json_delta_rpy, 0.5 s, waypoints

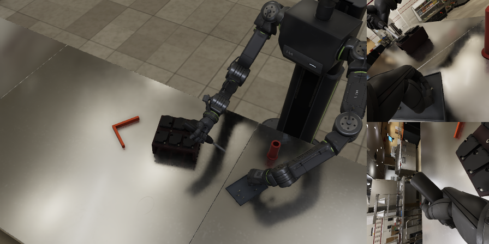R 733 -45 225, 73 64 25, 62 -45 -64, 0, tips 31 55 85, 16 30 60, 4 28 59, -7 25 56, -18 25 53. L 596 161 9, -12 -3 -99, -26 97 0, 0, tips 15 -33 90, 16 -44 92, 5 -37 57, -9 -35 51, -18 -34 46. Base. Camera 1361 515 1326, -45 -46 -76, -71 71 0

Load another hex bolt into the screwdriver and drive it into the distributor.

{"right": {"position": {"x": -0.2, "y": 0.0, "z": 0.6}, "rotation": {"roll": -0.4, "pitch": -0.1, "yaw": -0.1}, "thumb": {"thumb_x": -1.6, "thumb_y": 3.8, "thumb_z": -2.0}, "index": {"index_x": 1.0, "index_y": 7.9, "index_z": -13.8}, "middle": {"middle_x": -0.7, "middle_y": 9.0, "middle_z": -11.0}, "ring": {"ring_x": -2.0, "ring_y": 12.0, "ring_z": -12.0}, "little": {"little_x": -0.2, "little_y": 9.8, "little_z": -15.2}}, "left": {"position": {"x": -0.1, "y": 0.1, "z": 0.1}, "rotation": {"roll": -0.2, "pitch": 0.2, "yaw": -0.9}, "thumb": {"thumb_x": 0.3, "thumb_y": -2.5, "thumb_z": -1.3}, "index": {"index_x": 0.8, "index_y": 3.5, "index_z": -2.4}, "middle": {"middle_x": 0.0, "middle_y": -0.1, "middle_z": 0.2}, "ring": {"ring_x": -0.1, "ring_y": -0.1, "ring_z": 0.0}, "little": {"little_x": -0.1, "little_y": -0.1, "little_z": -0.4}}, "base": {"forward": -0.1, "left": 0.9, "turn_left": -0.1}}
